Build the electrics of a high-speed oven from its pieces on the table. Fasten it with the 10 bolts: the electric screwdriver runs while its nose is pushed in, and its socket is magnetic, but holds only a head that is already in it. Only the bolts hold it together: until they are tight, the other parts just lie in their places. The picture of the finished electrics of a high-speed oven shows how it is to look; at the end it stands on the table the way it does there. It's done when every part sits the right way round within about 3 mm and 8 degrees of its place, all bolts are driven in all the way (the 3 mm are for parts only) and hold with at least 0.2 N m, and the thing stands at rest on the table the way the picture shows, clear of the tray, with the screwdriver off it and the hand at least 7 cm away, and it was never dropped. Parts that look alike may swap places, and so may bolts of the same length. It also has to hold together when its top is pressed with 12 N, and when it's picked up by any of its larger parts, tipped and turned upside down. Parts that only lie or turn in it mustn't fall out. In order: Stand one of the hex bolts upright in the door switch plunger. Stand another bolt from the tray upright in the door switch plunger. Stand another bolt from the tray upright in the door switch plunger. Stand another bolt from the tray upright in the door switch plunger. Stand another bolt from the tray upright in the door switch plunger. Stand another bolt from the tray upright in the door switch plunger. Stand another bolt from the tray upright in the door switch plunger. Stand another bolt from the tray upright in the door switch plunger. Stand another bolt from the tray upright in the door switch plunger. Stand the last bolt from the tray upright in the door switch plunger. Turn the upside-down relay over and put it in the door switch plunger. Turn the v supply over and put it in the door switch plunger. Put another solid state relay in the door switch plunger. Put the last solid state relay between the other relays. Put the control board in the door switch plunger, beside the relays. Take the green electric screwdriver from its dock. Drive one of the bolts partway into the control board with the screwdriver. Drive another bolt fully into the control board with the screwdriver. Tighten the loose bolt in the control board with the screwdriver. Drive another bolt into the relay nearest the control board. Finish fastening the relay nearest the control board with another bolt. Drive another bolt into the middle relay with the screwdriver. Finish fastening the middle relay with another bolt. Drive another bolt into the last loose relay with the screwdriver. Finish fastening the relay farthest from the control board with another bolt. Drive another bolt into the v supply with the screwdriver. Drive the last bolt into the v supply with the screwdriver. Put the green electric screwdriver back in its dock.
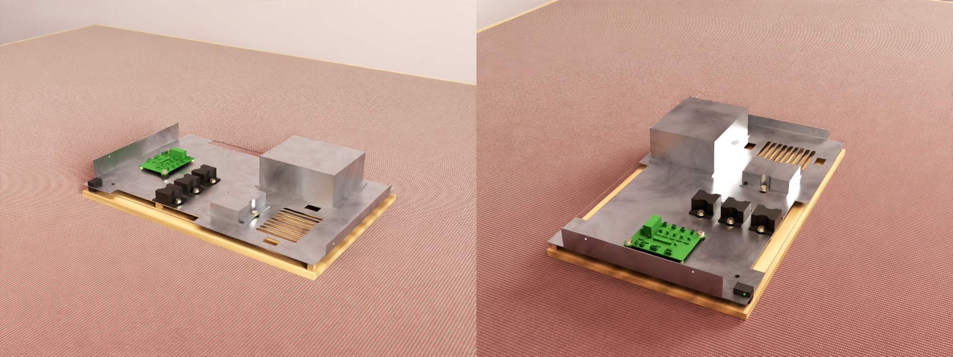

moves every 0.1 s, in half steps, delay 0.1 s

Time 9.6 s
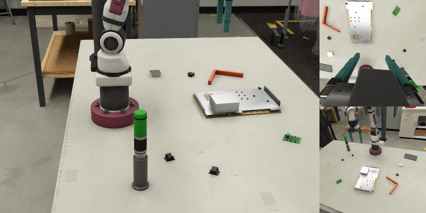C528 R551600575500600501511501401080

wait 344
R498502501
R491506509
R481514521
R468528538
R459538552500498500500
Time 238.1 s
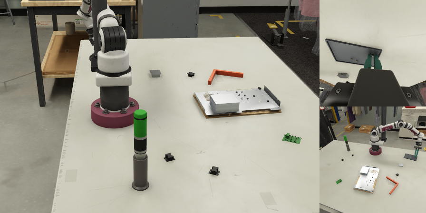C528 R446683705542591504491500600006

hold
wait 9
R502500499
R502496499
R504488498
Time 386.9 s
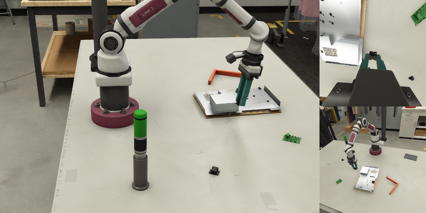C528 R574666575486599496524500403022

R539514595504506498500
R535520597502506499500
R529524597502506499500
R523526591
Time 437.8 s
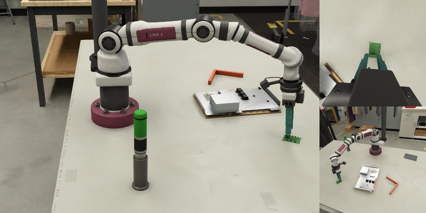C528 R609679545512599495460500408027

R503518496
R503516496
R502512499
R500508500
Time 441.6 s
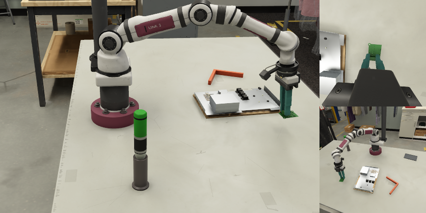C528 R607668561513599504532500405017

R492498538500462500500
R492500538500462500500
R493502539501464502500
R493502539501464502500
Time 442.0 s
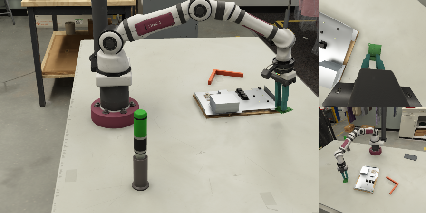C528 R606668569512599507557499418017

R495500538500464500500
R495500538500464500500
R493502539500464500500
R493502539501464502500
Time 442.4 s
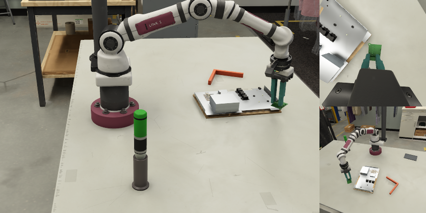C528 R605668577509599510577499436017

R494500537501464502500
R494500537502462499500
R494502537502462499500
R495504538500464500500
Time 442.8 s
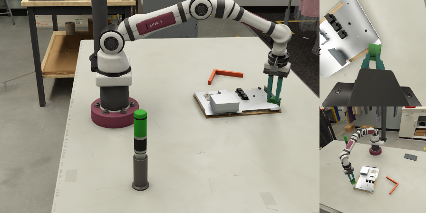C528 R603668586506599512592500461017

R495504538500464500500
R495504538500464500500
R493504539500464500500
R492504538502464499500
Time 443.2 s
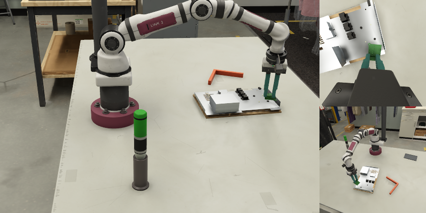C528 R602669594502599513599500487017

R493504539502464499500
R493508539500468500500
R493512539500474500500
R493518535501482502500
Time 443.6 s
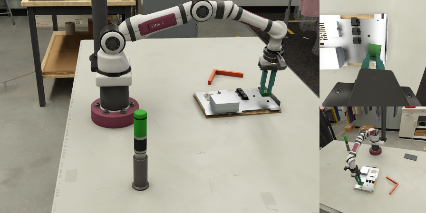C528 R600671603499599513599500513017

R495524525
R498522514
R501516506
R499510503
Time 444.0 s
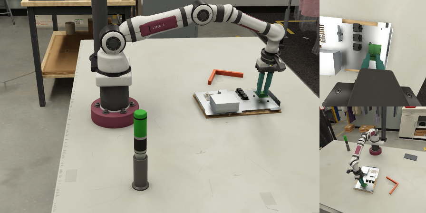C528 R599675607497599513598500518017

hold
hold
hold
hold
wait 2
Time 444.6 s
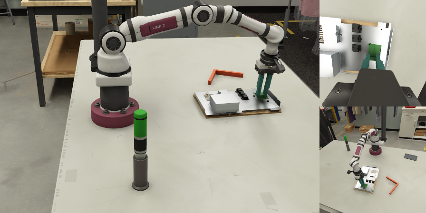C528 R599676608497599513598500518017

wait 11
R502502499499500498500
R502504499
R500506500497500499500
R500508500
R502508499
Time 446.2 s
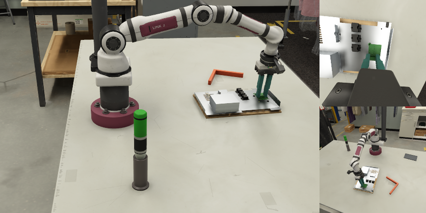C528 R599677608498599512598500518017

R502508499
hold
R500502500
hold
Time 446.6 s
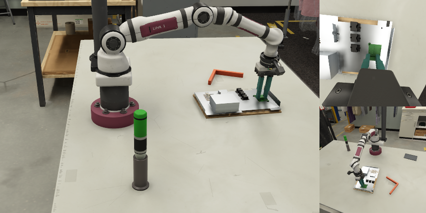C528 R599678607498599512598500518017

hold
hold
hold
hold
hold
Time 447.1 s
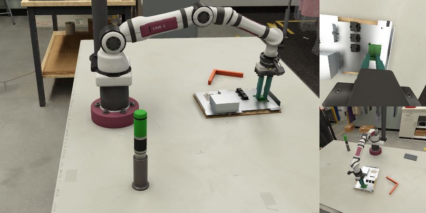C528 R599678607498599512598500518017

R501502502500500500514
R501500502500500500508
hold
hold
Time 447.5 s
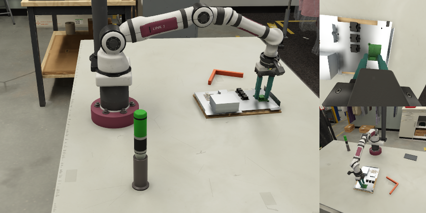C528 R600678608498599512598500518027

hold
hold
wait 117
R499498498
R499494498
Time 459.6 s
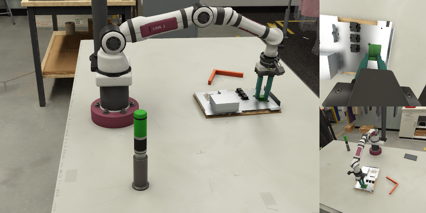C528 R600678608498599512598500518025

R499484498
R499470498
R501452497500502500500
R501432497501504502500
